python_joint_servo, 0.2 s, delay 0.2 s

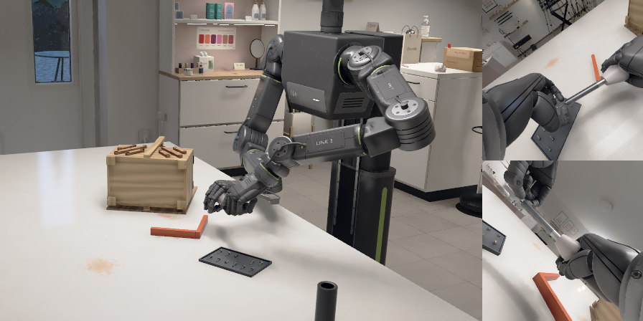R joints 20 4 -75 88 -61 -69 83, 467 99 70, 70 1 -71, 70 13 70, 0, tips 13 42 100, 18 46 104, 4 31 100, -11 40 103, -23 39 90. L joints 50 69 -81 119 35 -41 67, 455 219 95, -3 -23 -97, -99 12 0, 3, tips 14 -28 90, 15 -51 92, 5 -37 62, -8 -34 55, -18 -33 50. Torso joints 748. Base. Camera 1152 1484 622, -47 -84 -26, -88 48 4
right.servo_j([0.353, 0.072, -1.311, 1.528, -1.062, -1.207, 1.450])
right.gripper.move(0.000)
right.move_thumb(0.013, 0.042, 0.100)
right.move_index(0.018, 0.046, 0.104)
right.move_middle(0.004, 0.031, 0.100)
right.move_ring(-0.011, 0.040, 0.103)
right.move_little(-0.023, 0.039, 0.090)
left.servo_j([0.878, 1.204, -1.414, 2.082, 0.615, -0.715, 1.165])
left.gripper.move(0.003)
left.move_thumb(0.014, -0.028, 0.090)
left.move_index(0.015, -0.051, 0.092)
left.move_middle(0.005, -0.037, 0.062)
left.move_ring(-0.008, -0.034, 0.055)
left.move_little(-0.018, -0.033, 0.050)
torso.move(0.748)
base.move(0.000, 0.000, 0.000)

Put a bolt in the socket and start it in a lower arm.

right.servo_j([0.349, 0.088, -1.308, 1.551, -1.057, -1.208, 1.441])
right.move_thumb(0.017, 0.054, 0.095)
right.move_index(0.017, 0.028, 0.094)
right.move_middle(0.004, 0.030, 0.098)
right.move_little(-0.023, 0.038, 0.090)
left.servo_j([0.910, 1.230, -1.420, 2.081, 0.697, -0.705, 1.092])
left.move_thumb(0.014, -0.029, 0.090)
left.move_little(-0.018, -0.033, 0.049)
